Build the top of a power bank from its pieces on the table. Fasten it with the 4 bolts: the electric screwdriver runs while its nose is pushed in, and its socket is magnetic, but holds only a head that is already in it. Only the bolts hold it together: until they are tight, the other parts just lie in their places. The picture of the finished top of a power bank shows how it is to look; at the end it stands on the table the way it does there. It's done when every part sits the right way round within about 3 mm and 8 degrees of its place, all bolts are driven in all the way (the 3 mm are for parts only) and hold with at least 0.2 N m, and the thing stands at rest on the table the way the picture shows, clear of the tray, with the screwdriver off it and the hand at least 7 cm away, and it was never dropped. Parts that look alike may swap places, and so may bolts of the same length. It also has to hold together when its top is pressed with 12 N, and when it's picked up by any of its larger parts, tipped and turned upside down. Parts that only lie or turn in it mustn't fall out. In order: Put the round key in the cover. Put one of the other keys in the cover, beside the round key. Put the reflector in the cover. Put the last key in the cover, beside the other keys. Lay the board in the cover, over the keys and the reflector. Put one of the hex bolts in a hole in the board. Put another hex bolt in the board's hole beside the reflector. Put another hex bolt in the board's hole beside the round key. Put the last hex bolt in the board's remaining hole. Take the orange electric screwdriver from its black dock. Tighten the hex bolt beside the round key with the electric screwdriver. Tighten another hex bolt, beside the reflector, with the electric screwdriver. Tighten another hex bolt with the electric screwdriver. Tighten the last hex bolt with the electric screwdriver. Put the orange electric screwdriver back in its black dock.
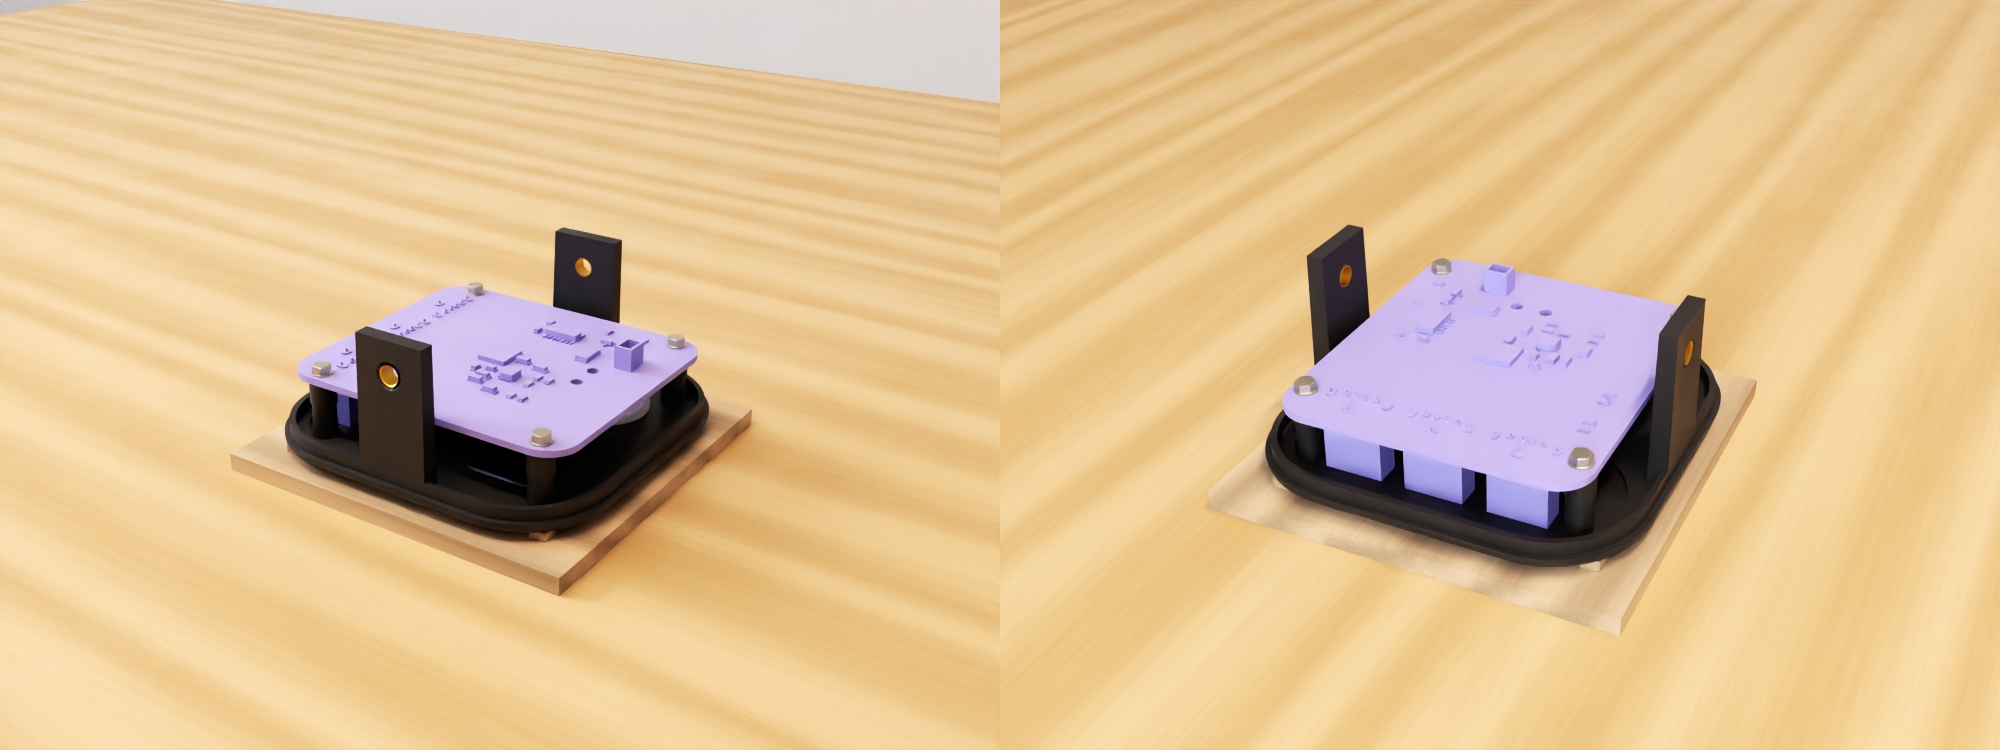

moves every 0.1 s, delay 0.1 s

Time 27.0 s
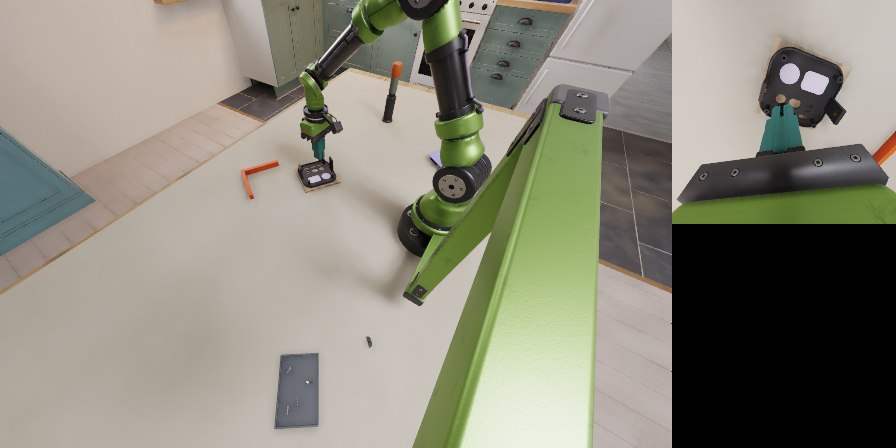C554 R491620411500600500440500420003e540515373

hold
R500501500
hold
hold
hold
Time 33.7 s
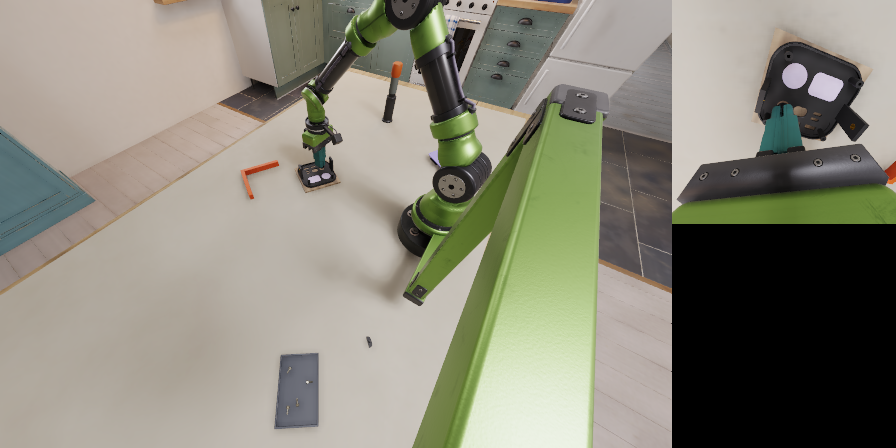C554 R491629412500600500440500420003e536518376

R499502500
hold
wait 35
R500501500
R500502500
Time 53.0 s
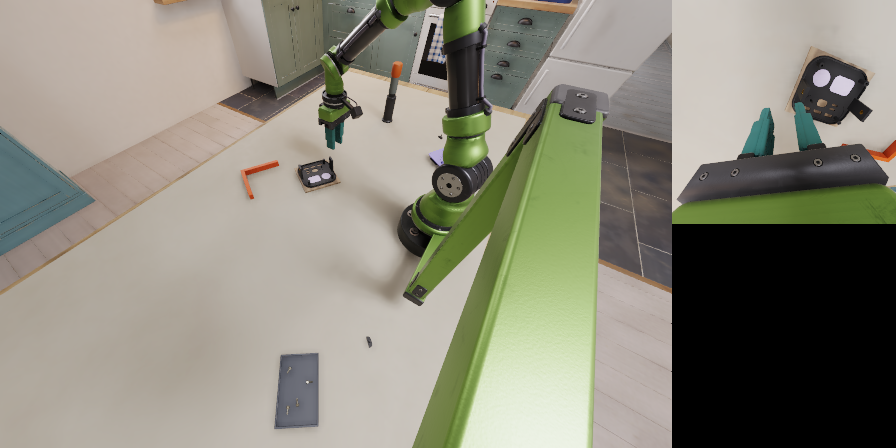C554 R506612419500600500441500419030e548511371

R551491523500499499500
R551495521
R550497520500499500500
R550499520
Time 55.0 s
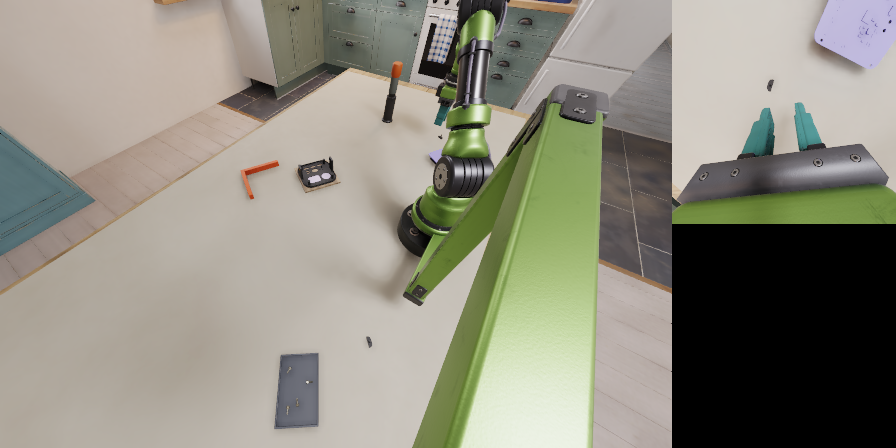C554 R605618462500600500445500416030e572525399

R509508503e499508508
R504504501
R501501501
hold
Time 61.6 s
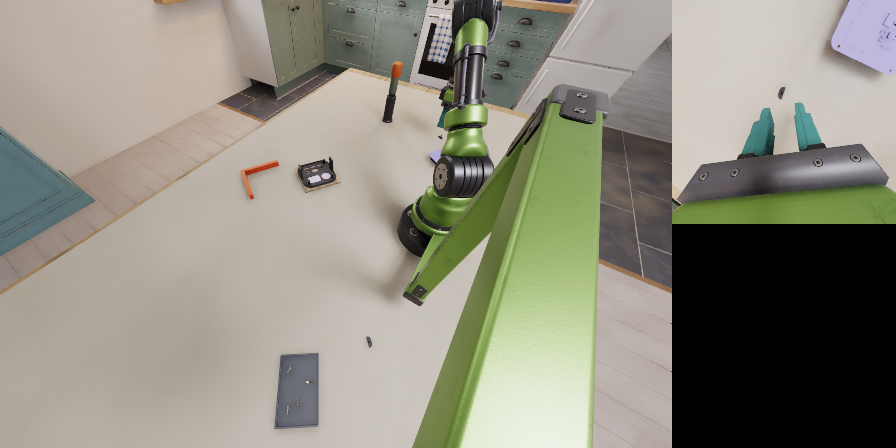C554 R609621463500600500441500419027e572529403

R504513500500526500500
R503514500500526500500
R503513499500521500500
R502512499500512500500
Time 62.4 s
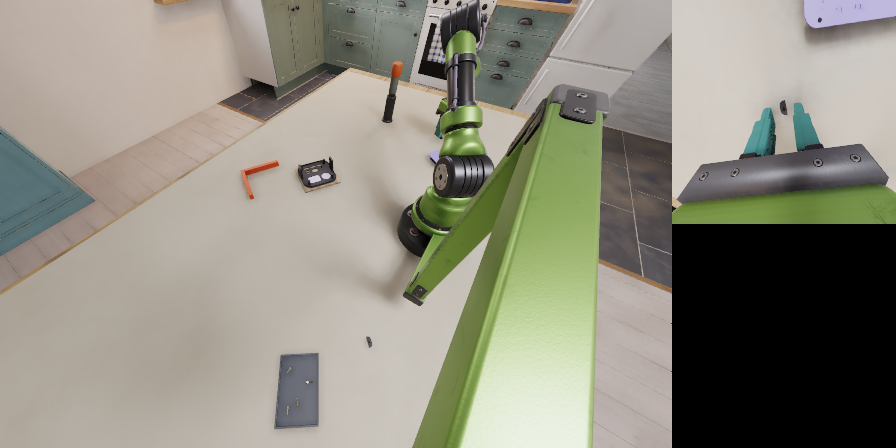C554 R611632463500600500411500455027e570536409

R500502500
hold
hold
R500500500
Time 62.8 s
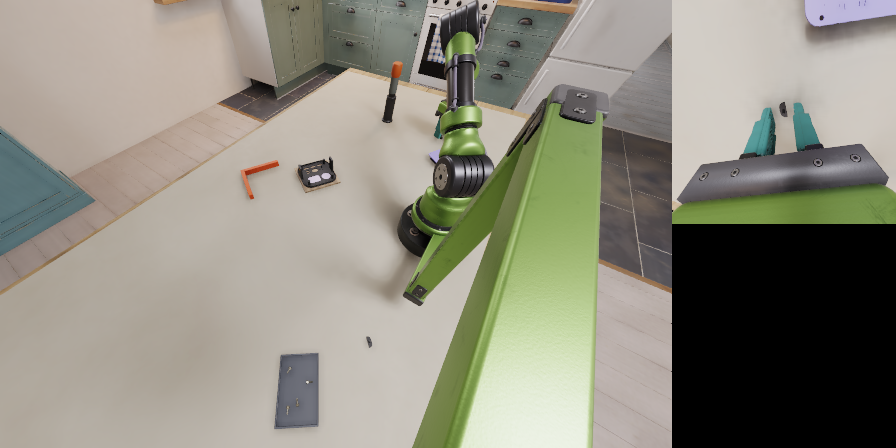C554 R611633463500600500411500455027e571536409

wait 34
R500500500500500500473
hold
hold
hold
hold
hold
hold
hold
hold
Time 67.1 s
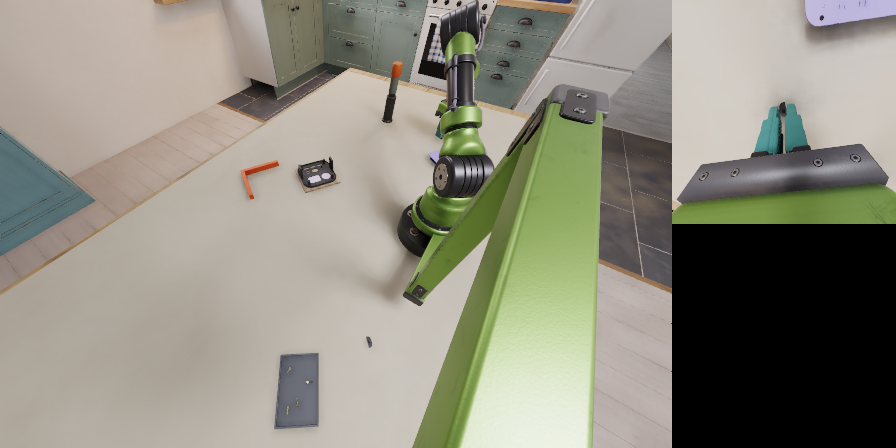C554 R611633463500600500411500455004e570536409

hold
hold
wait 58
R500499500
R499493500
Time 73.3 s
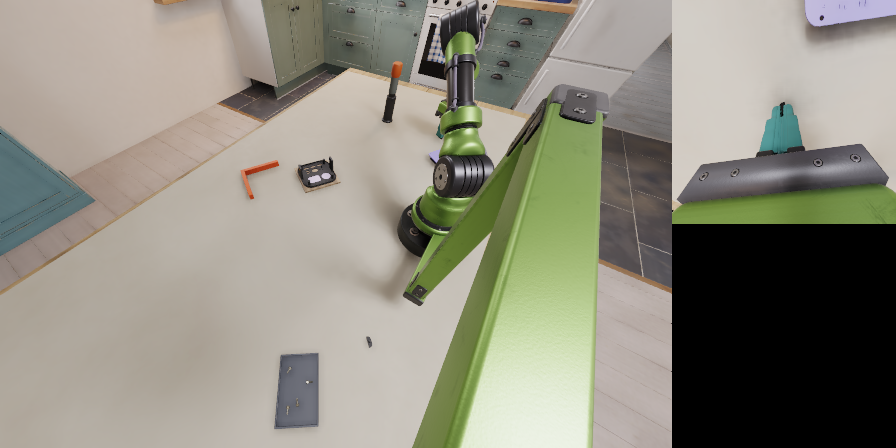C554 R611633463500600500411500455003e570536409

R496486498500501500500
R486480494500502500500
R474477489500504500500
R464477485500509500500e472479479
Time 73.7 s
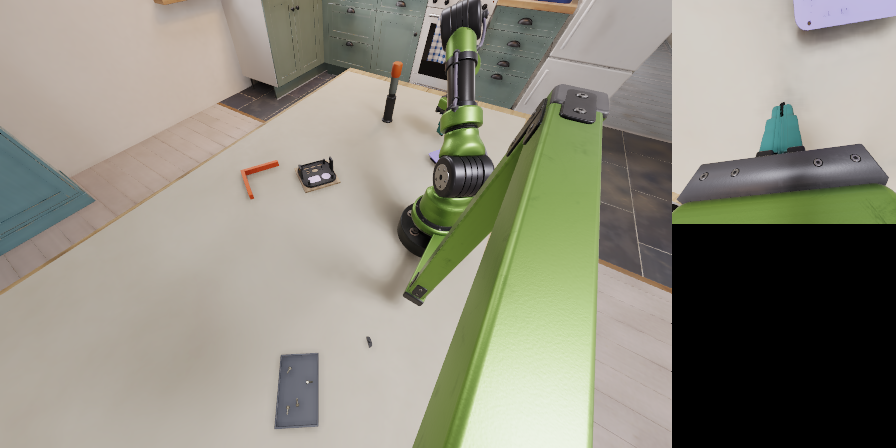C554 R608627462500600500410500456003e568532406

R458480482500514500500
R454484481499517500500
R452486480499519500500
R452487479499520500500
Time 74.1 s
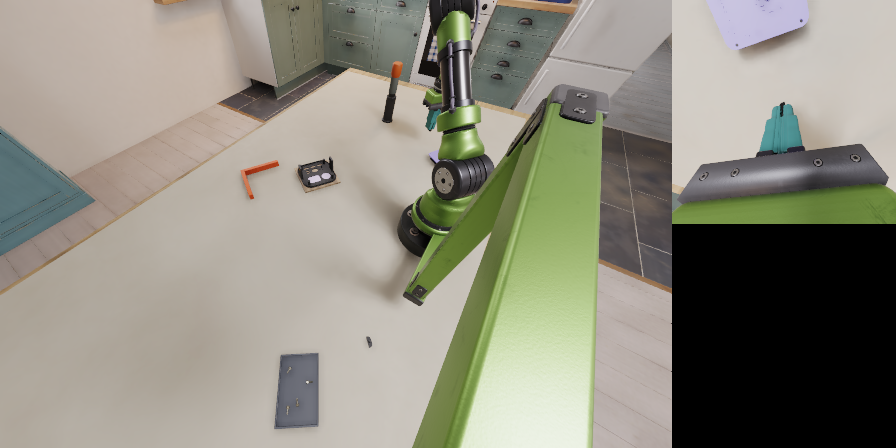C554 R591619454500600500404501473003e556523395

R452488478500520501500
R453491479500520501500
R453493479499521500500e477492471
R452494478499521500500
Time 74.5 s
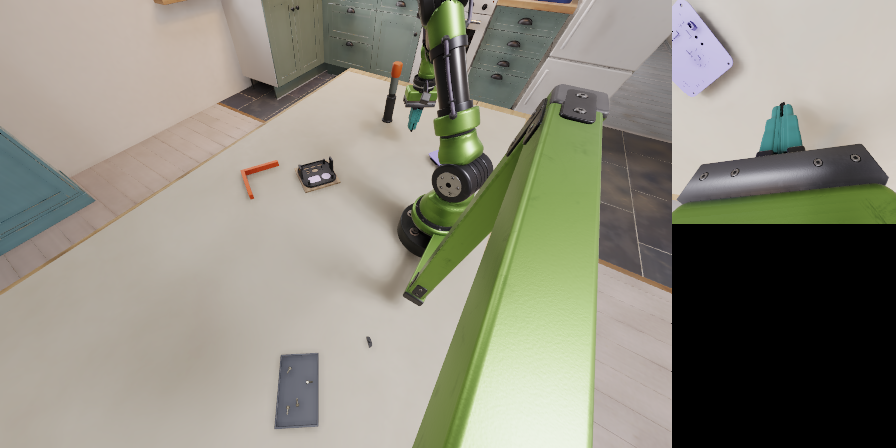C554 R571614445500600501400500502003e546517382

R451495478500520500500
R450496478500520501500
R450497478499520501500e479500472
R451497479499520500500
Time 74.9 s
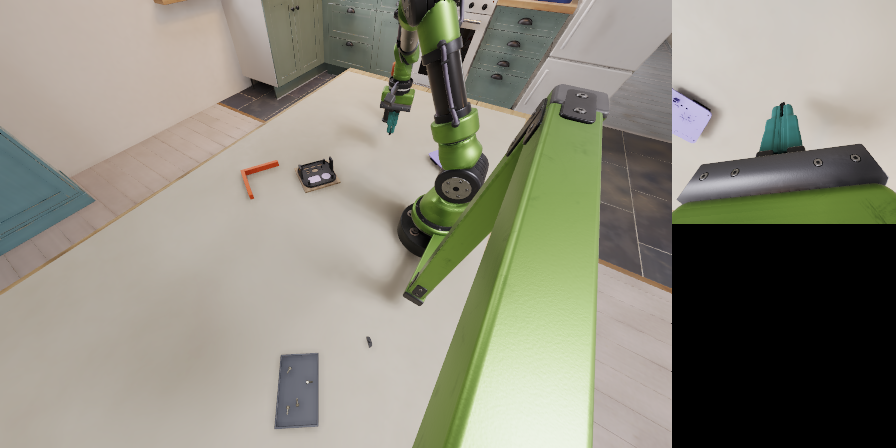C554 R550611435500600500405500532003e538514369

R451499479500520500500
R450499478500521500500
R450500478500521500500
R451501478500520500500
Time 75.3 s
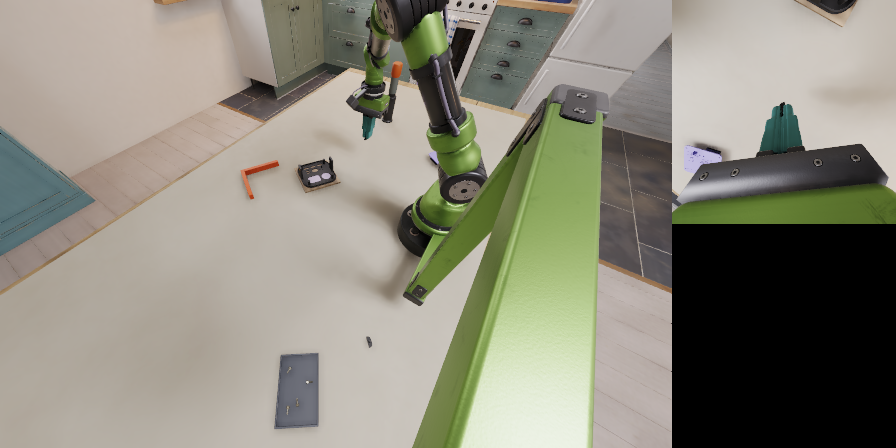C554 R528610426500600500419500559003e529516357

R452503477500520501500
R452505478500520501500
R451508480500519500500e475521478
R454514482500517500500
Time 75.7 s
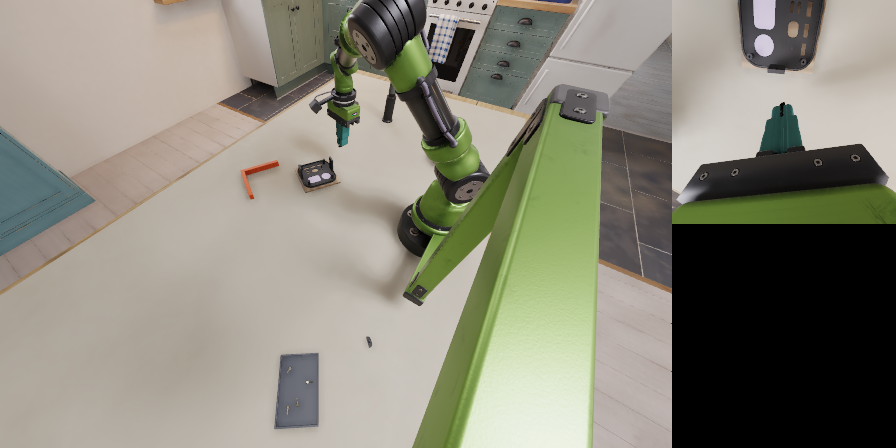C554 R505612415500600500443500582003e517524344

R459519484500513501500
R470524487500508501500
R481526491500504500500
R491524496500502500500
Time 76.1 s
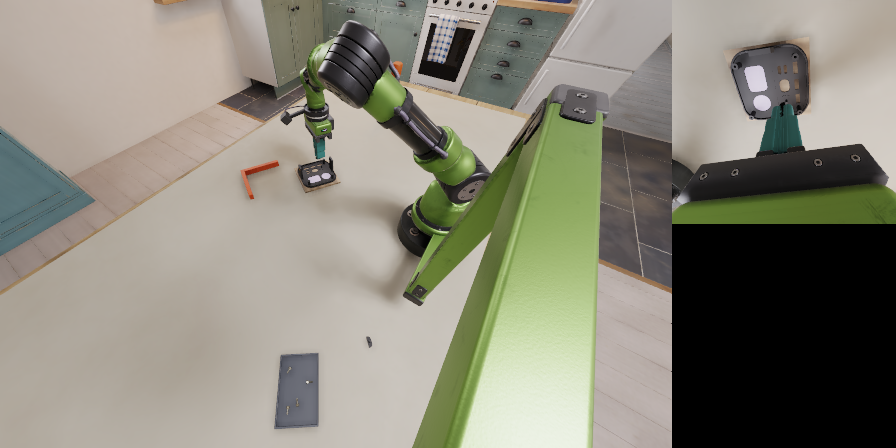C554 R491619409500600500457500590003e510531340

R497519499
R500513500
R500508500
R500505501
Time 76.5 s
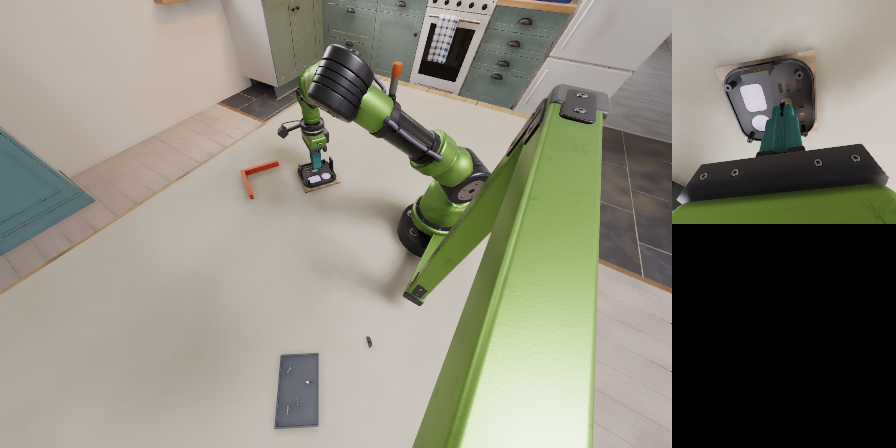C554 R488628408501600500459500591003e507536341

R500503501
hold
hold
hold
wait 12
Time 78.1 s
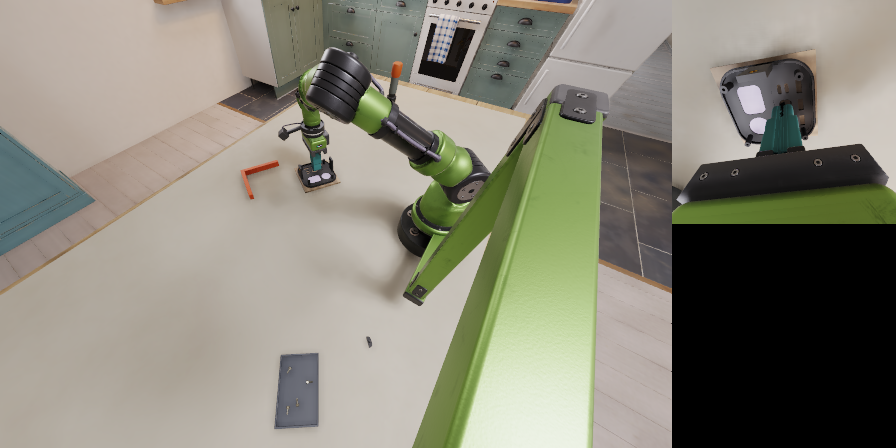C554 R488629408500600500459500591003e506537341

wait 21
R500501500
R499502500
R499503500
hold
R500502500
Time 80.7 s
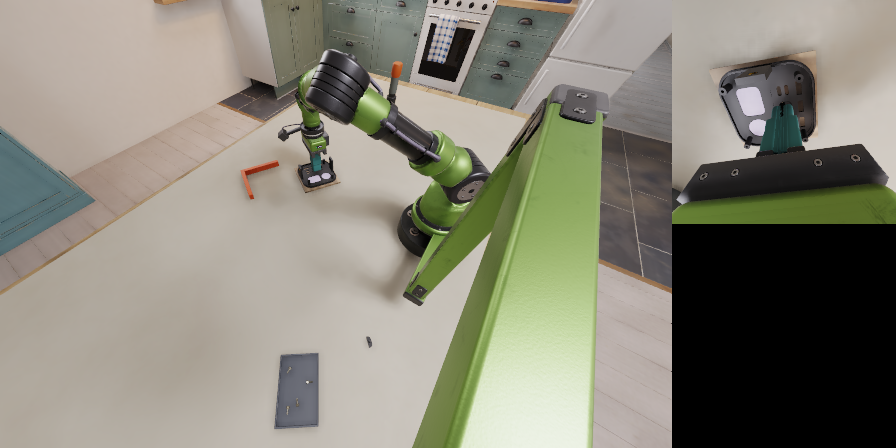C554 R488630408501600500459500591003e506537341

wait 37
R500501500
hold
R501501499500500500514
R501501499500500500508
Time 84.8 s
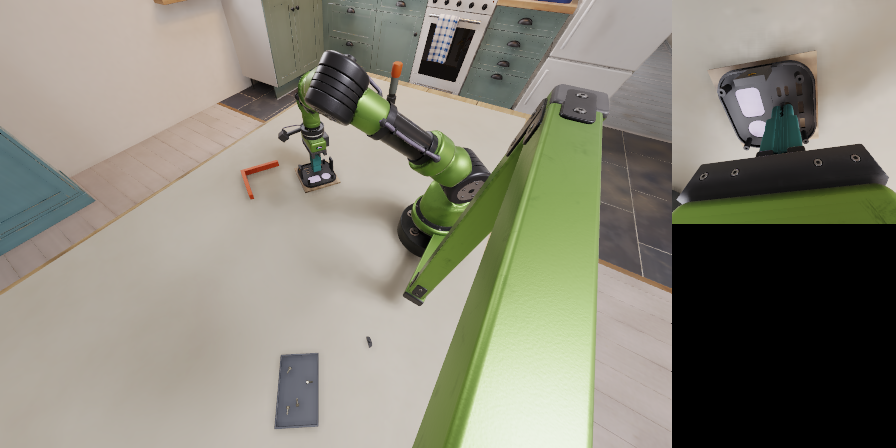C554 R488631408500600500459500591003e506538341

hold
hold
hold
hold
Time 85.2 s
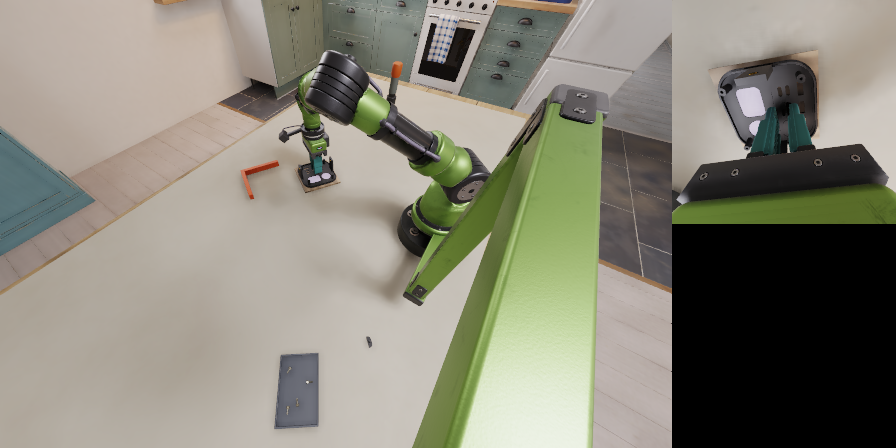C554 R488631408500600500459500591017e506538341

hold
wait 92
R500499500
R500494500
R500487500
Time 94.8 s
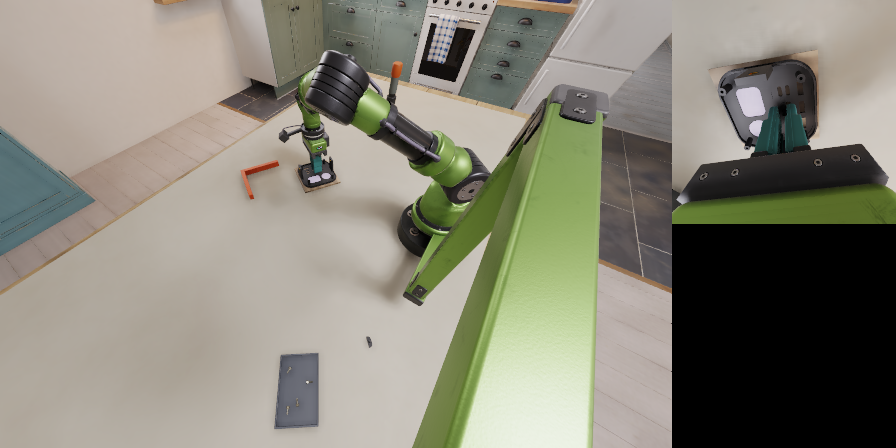C554 R488631408501600500459500591011e506537341

R500483496e506492492
R500481489500500500535
R501483473500497500500
R503486458500495500500
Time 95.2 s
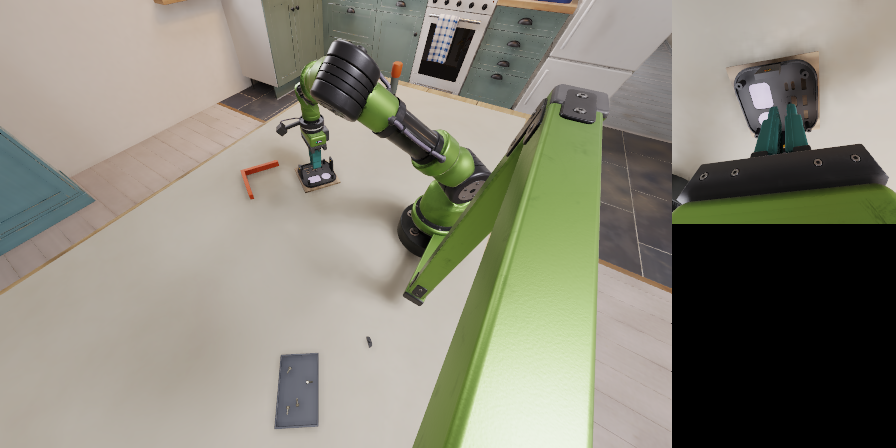C554 R488623405500600500458500591011e509534338

R505489449500491500500e531474468
R506492447500487500500e542465480
R506494446499484499500e553457502
R505495446499483499500e557457520
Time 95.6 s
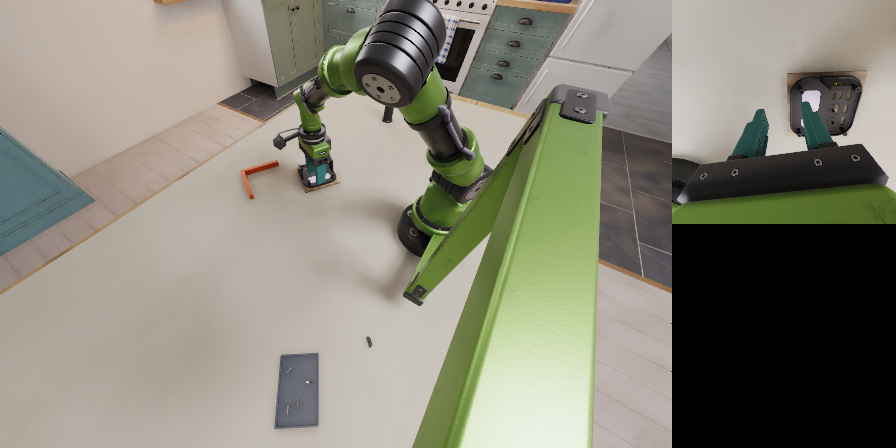C554 R491619383500600500444500583046e522523326

R504495446500482500500
R504495445500482500500
R504496444500482500500
R504497444500482500500
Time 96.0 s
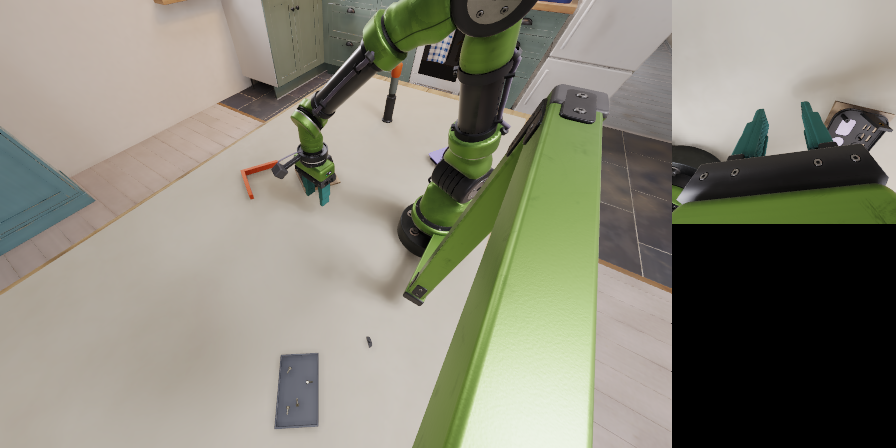C554 R493617359500600500424500565046e544508334

R505498444499482500500
R505498445499482500500
R506498444499482500500
R506498443499482499500e501500501
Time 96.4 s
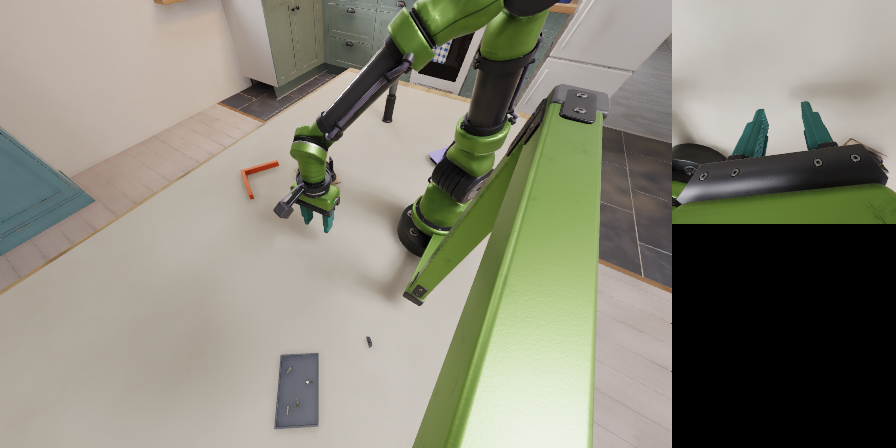C554 R495616335500600501410499543046e552505337

R506498444500482499500
R505499444500482500500e493502496
R505499443499482500500
R505498445499482500500e486505495
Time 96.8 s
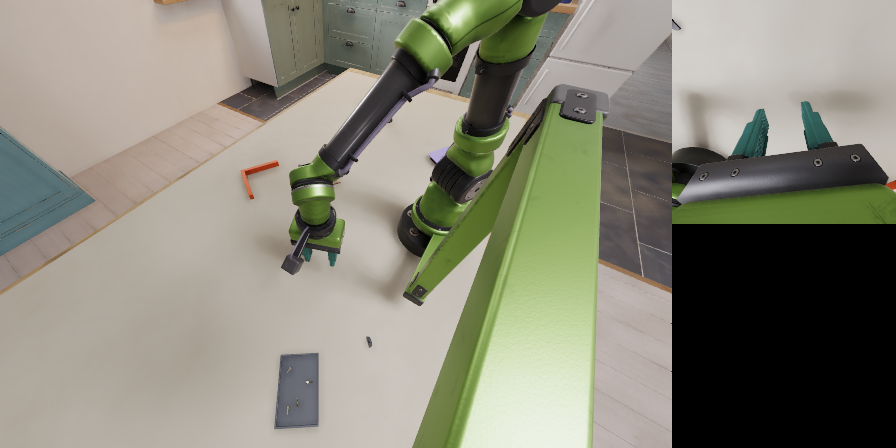C554 R498615311500600501401500517046e551506335

R505499445499482500500e481507495
R503500446499482500500e476510493
R503502444499482500500
R503502444500482500500e471516485
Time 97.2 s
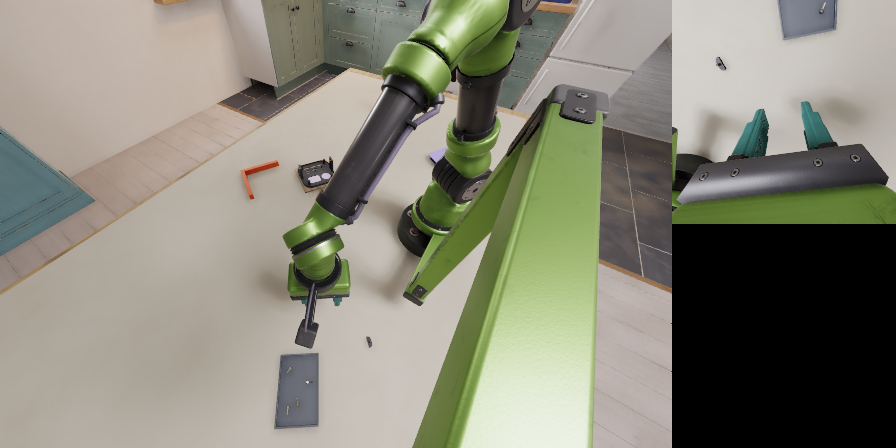C554 R500615288500600500401500490046e543509332

R505502443500481500500e467520486
R504502443499482500500e467523484
R505502443499482500500e468527480
R505502444499482500500e470531477
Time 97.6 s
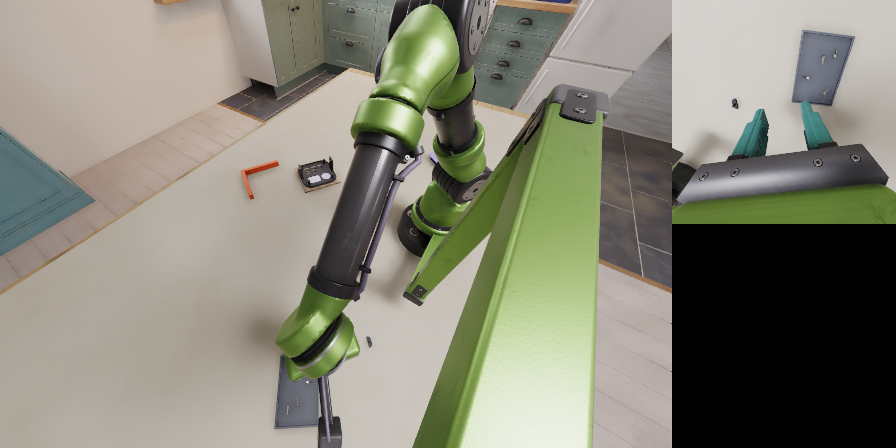C554 R502616263500600501407500463046e530517325

R505503447499484500500e473534475
R505504449500486500500e478536472
R504504454500489500500e484535471
R503505460499493500500e490532473
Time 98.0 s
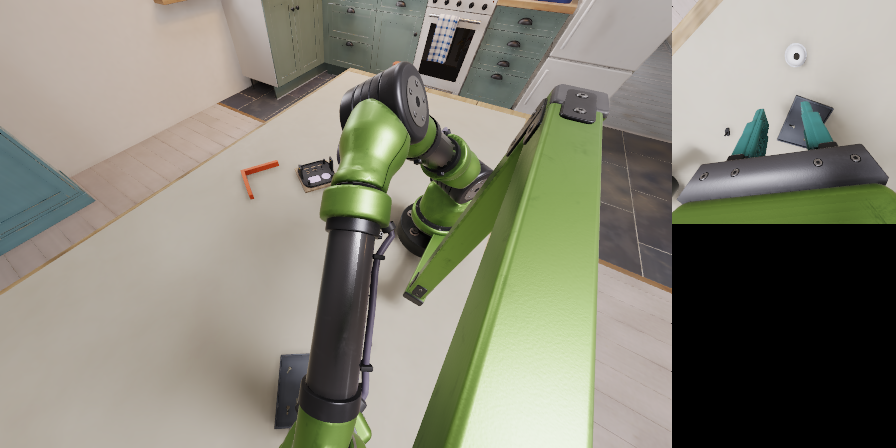C554 R504617241500600501418501443046e519531314

R502506468499496500500e491531479
R502507476e488532486
R501506485e489527492
R499505492e493518496
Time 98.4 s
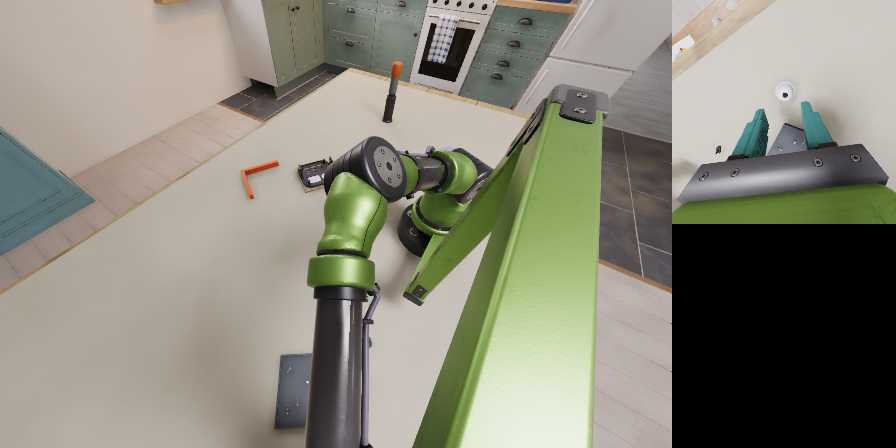C554 R505620228501600500421501439046e514545304

R499503496
hold
hold
hold
hold
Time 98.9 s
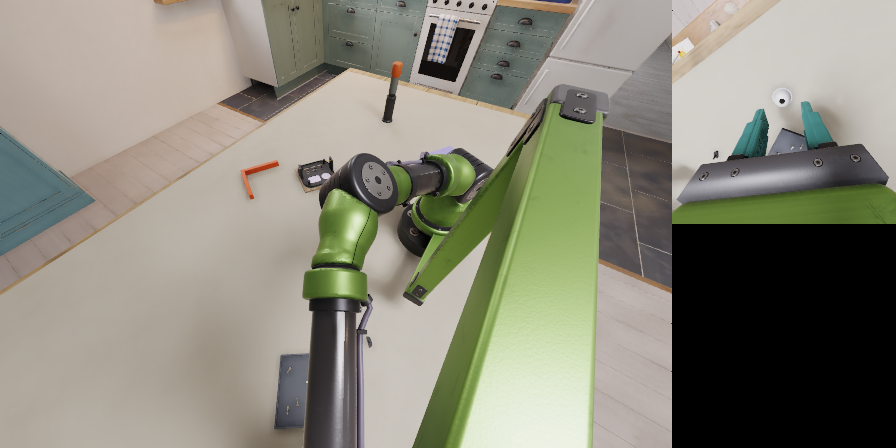C554 R505621227501600500421500439046e513550303

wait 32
R500504500
R501509500e496508501
R502516501e492514501
R502521501
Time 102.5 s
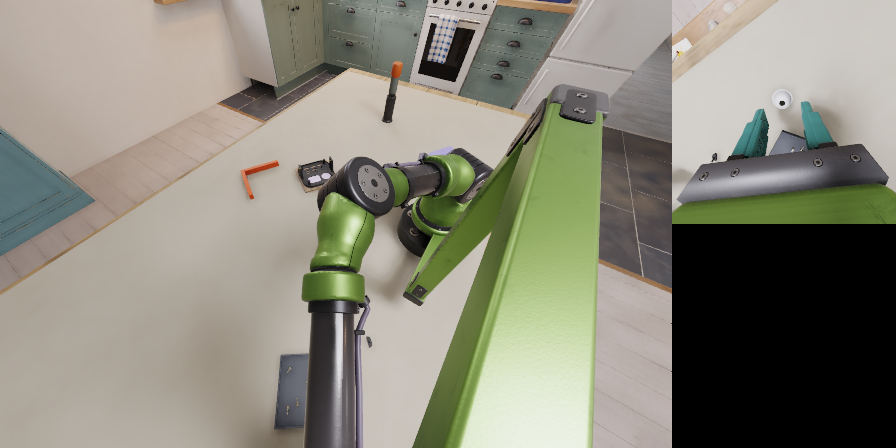C554 R505623227501600500421500439046e512551303

R501521500
R500517500
R500512500
R500508501
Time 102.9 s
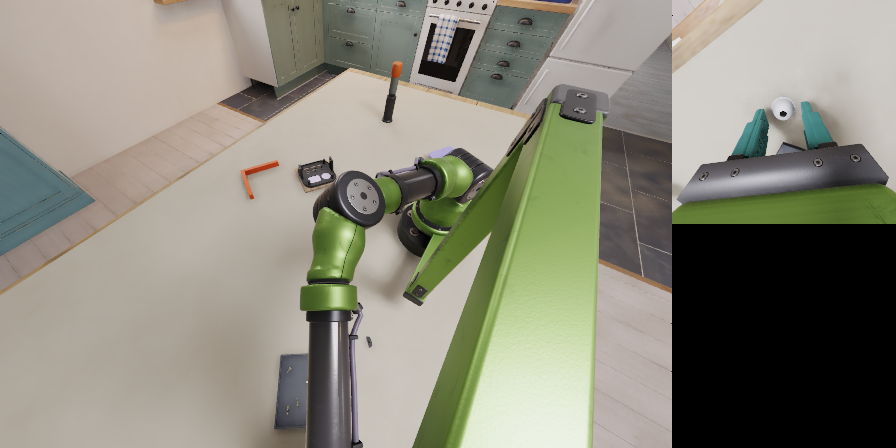C554 R506631227501600500421500439046e510556303

R499505500
R499504500
Re498504500
hold
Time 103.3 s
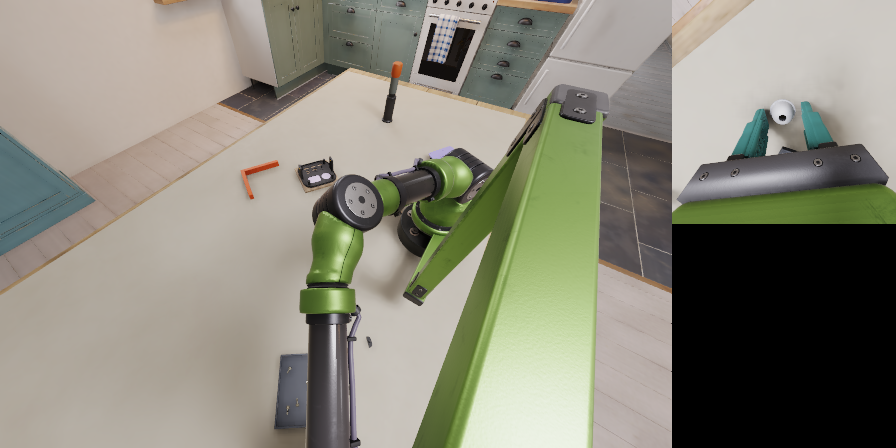C554 R505633227500600500421500439046e509558302

hold
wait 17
R500500500500500500497
hold
hold
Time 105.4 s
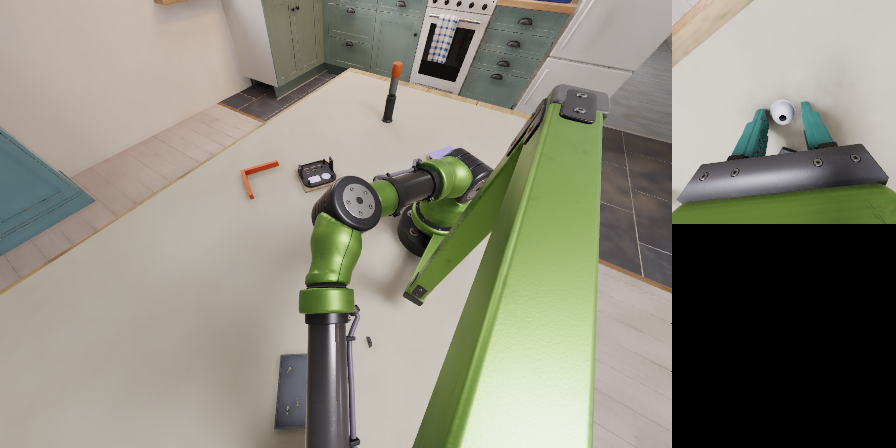C554 R506633227500600500421500439045e509558303

R500500500500500500497
hold
R500500500500500500497
hold
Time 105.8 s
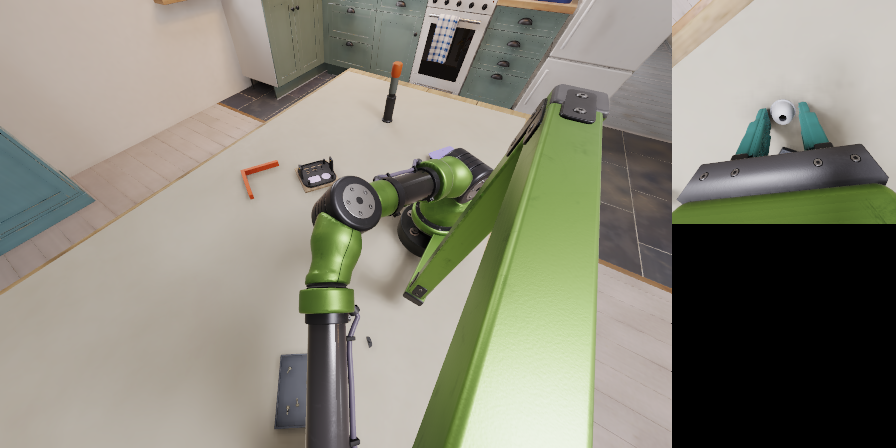C554 R506633227500600500421500439037e509558303

R500500500500500500497
hold
R500500500500500500497
hold
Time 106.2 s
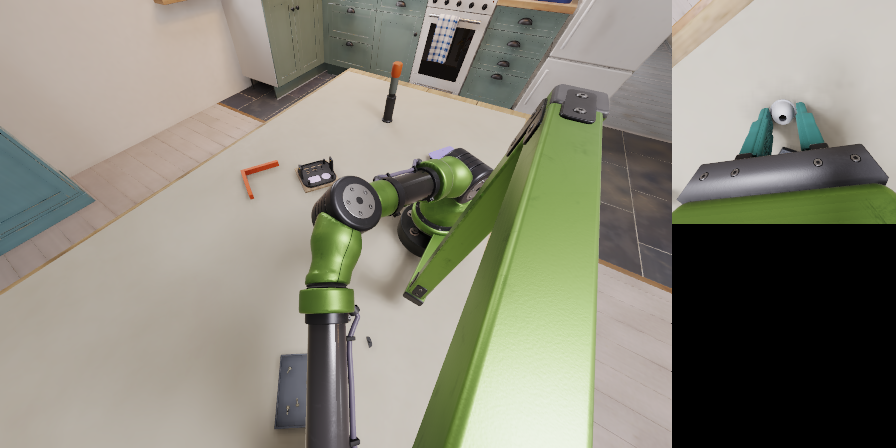C554 R506633227501600500421500439031e509558303

R500500500500500500497
hold
R500500500500500500497
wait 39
R500498500
R500492500
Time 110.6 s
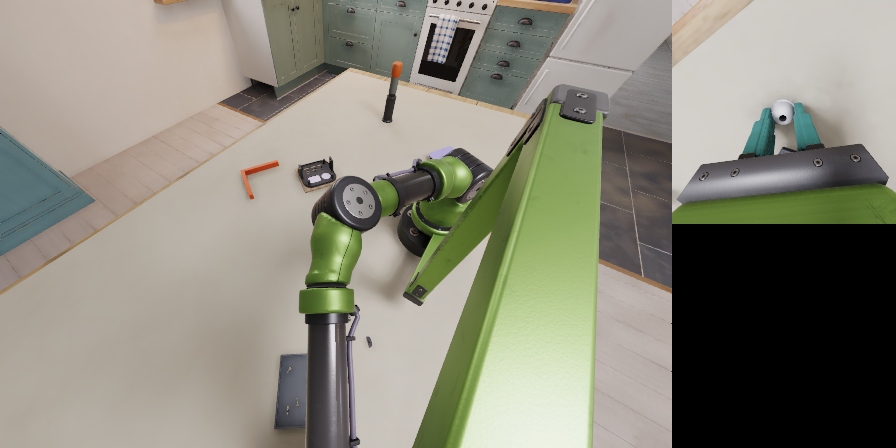C554 R506633227501600500421500439029e509558303

R500486504
R499483515500499500500
R499482528500498500500
R498484541500496500500e488479540
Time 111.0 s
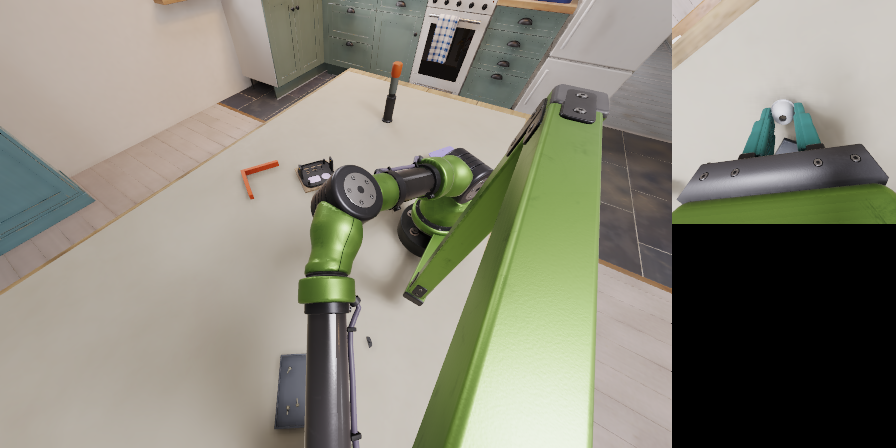C554 R505628230500600500421500438029e509554306

R498486550500494500500
R498489553501492500500
R498492554501490499500e495484549
R496493555501490499500
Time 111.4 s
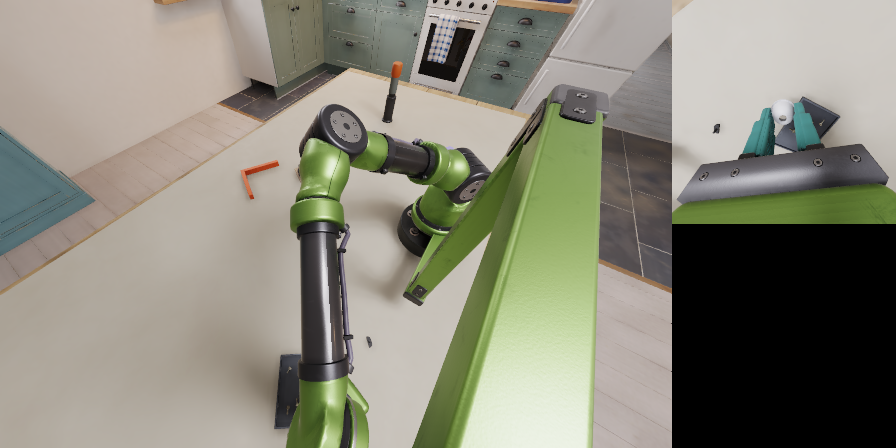C554 R504622249500600499427499432029e504545325

R495492555501489499500
R497492555501489500500e507487551
R498493555501489500500
R498495555501489499500
